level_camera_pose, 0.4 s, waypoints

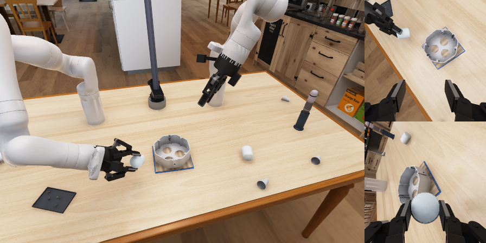R -156 554 497, 71 56 42, -22 75 -62, 42. L 87 366 604, -45 88 -13, 38 32 87, 60. Camera 1438, 1 61 79, 100 -2 0
R461639374571556542478575438042 L522592401455588487538532587060

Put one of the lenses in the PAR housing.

R464636374578549539458587475030 L517596397445582484519530593060
